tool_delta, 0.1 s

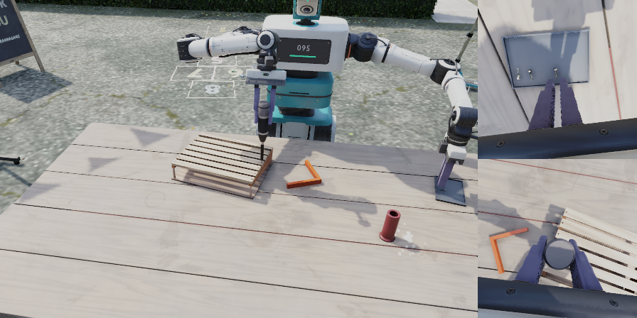R 83 624 1157, -5 94 -34, -99 0 15, 36. L 719 834 1091, 0 100 0, -30 0 -96, 9. Base. Camera 875, 0 56 83, 100 0 0

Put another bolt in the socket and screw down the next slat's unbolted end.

R499500503500500500484 L500500500500500500501 B500500500
